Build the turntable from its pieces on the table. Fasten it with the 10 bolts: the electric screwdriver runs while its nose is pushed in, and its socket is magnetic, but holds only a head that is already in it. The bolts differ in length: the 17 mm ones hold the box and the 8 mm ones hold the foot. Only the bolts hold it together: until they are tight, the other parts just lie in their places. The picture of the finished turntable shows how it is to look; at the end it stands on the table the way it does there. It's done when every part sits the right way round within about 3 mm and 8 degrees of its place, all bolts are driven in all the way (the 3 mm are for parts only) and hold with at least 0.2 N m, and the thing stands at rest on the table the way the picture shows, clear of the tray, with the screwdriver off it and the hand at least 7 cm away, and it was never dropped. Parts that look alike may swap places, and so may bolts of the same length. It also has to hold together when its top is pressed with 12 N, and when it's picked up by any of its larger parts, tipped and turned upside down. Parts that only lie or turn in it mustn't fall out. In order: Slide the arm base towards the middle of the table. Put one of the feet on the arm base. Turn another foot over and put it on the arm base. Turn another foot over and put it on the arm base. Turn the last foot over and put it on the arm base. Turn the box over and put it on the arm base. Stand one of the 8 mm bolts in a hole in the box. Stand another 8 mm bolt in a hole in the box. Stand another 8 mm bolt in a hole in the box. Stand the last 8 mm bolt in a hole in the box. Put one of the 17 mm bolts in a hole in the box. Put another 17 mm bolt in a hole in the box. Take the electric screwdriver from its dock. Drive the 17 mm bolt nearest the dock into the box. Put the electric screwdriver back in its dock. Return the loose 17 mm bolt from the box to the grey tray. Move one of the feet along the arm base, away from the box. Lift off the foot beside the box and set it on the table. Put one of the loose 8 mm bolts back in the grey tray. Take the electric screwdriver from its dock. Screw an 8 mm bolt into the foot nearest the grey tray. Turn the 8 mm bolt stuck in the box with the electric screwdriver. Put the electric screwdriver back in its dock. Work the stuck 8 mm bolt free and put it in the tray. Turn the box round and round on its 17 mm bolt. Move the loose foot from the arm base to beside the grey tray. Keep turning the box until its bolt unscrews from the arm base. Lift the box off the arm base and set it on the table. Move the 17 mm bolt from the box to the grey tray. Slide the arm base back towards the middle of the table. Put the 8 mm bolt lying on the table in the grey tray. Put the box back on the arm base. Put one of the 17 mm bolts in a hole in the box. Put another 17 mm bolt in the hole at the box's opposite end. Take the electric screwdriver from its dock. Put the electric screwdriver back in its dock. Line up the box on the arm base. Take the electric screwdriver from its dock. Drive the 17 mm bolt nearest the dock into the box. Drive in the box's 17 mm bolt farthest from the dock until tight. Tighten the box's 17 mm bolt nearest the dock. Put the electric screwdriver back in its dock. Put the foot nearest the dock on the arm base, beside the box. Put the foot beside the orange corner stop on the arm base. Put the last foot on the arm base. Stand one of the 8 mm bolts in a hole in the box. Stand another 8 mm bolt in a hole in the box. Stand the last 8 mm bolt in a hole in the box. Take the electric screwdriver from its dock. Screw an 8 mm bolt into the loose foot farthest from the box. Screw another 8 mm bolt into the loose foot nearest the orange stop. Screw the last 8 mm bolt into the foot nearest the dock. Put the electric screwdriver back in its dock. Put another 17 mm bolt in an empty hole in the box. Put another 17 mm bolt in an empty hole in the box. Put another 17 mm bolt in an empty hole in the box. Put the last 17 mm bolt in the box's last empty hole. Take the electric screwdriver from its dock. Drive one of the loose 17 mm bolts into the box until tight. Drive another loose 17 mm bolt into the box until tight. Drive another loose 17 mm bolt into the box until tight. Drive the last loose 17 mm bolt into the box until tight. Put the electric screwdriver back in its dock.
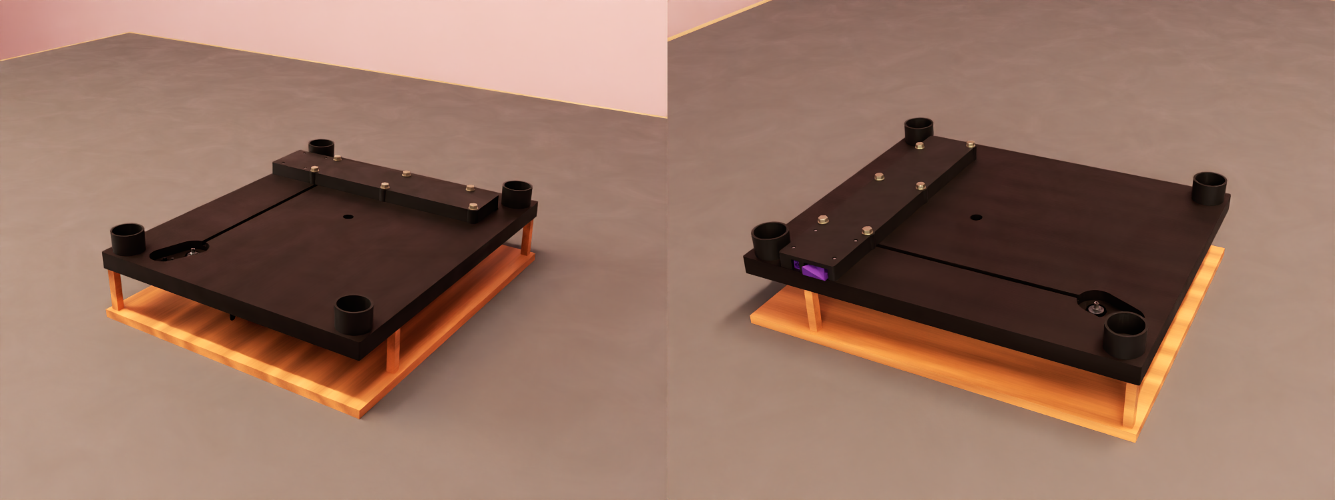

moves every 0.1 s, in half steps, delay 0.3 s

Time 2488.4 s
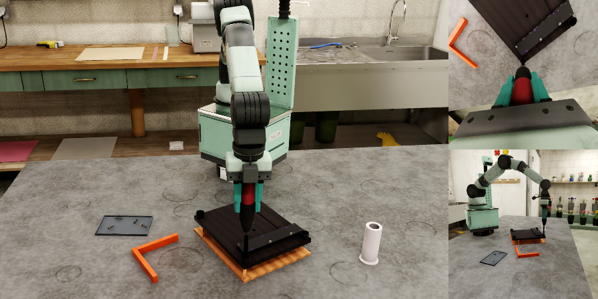C524 R518631459500600499600500506034e511534532

R498506501500502500500
R498502501500496500500
R497484499
R497466499
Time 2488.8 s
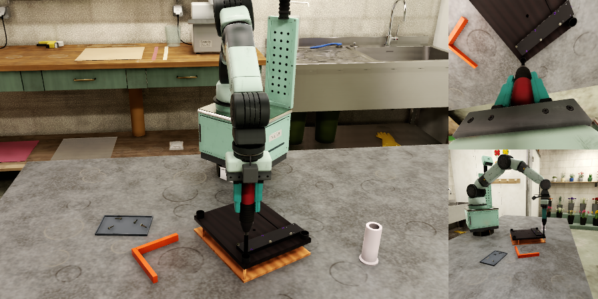C524 R518632459500600499600500506034e511534532

R497470499
R499480498
hold
hold
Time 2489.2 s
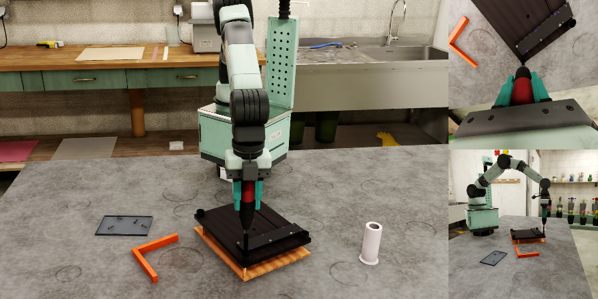C524 R518628459500600500600500508034e511533533

hold
hold
hold
hold
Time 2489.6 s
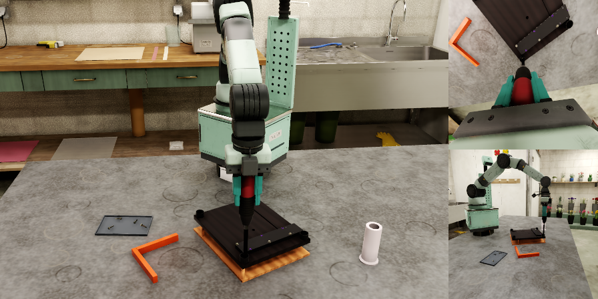C524 R518627459500600499600500508034e511532533

hold
R500502500
R500504500
R500506500
R500506500
R500506500
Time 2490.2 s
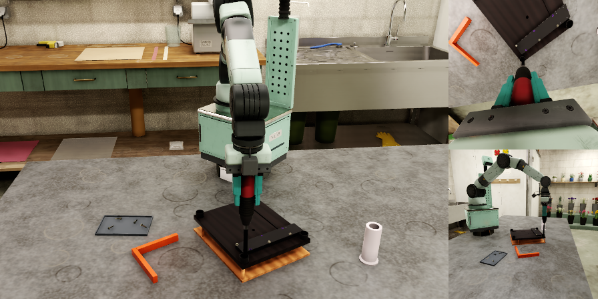C524 R518628459500600499600500508034e511532533

R500506500
R500506500
R500506500
R500504500
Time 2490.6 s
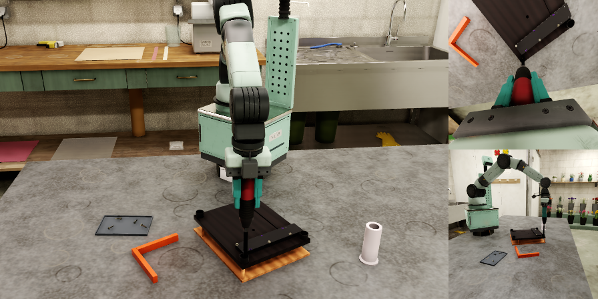C524 R518629459500600499600500508034e511533532

R500504500
R500504500
hold
hold
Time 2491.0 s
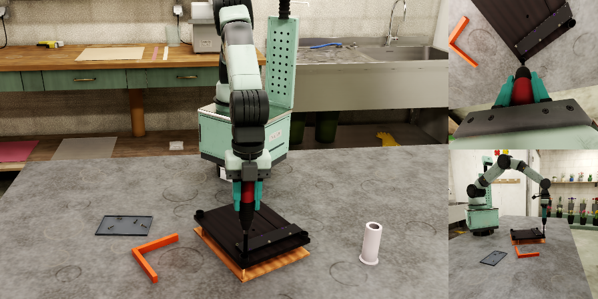C524 R518630459500600499600500508034e511534532

hold
hold
hold
hold
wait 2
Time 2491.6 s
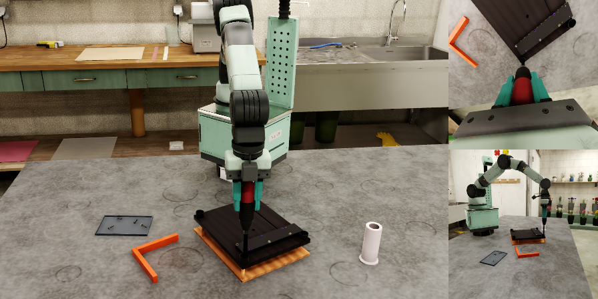C524 R518630459500600499600500508034e511534532

hold
R500506500
R500508500
R500508500
hold
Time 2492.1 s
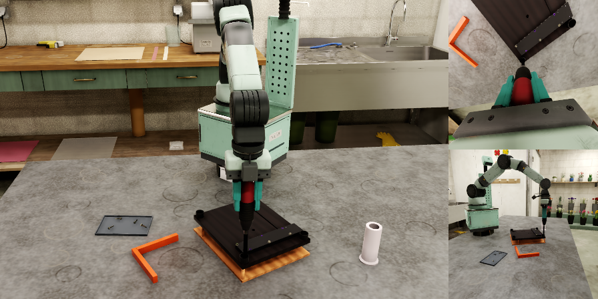C524 R518631459500600499600500508034e511534532

hold
hold
hold
hold
